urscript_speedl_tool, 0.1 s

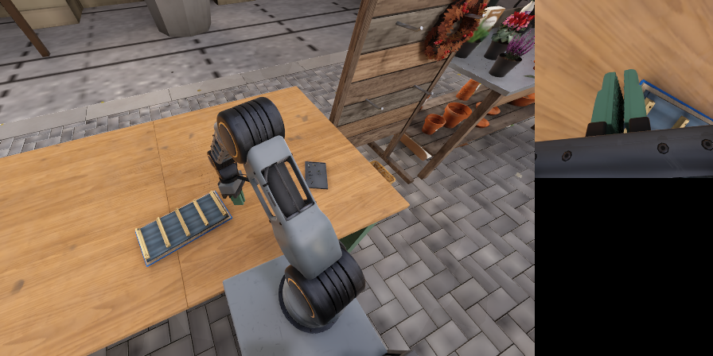R -105 698 428, 23 92 -31, -23 -26 -94, 6. Base. Camera 774, 0 79 61, 100 0 0

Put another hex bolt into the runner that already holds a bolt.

speedl(in_tool([-0.191, 0.137, 0.001, 0.15, -0.36, -0.46]), a=5)
rq_move(255)
set_base([0.000, 0.000, 0.00])
